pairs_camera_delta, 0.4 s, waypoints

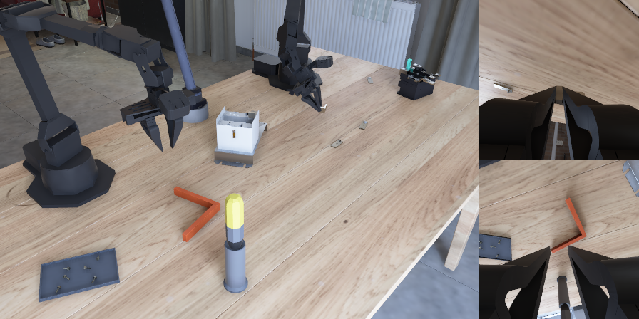R -156 -30 931, 10 86 49, 84 -34 43, 22. L 256 -167 1398, 54 82 20, 37 -44 82, 7. Camera 664, -1 -84 -54

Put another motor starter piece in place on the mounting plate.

R: position x=+0 y=+0 z=+0 | L: position x=-79 y=-15 z=-78 rotation rx=+3.0 ry=-25.4 rz=+9.6 grip=-7
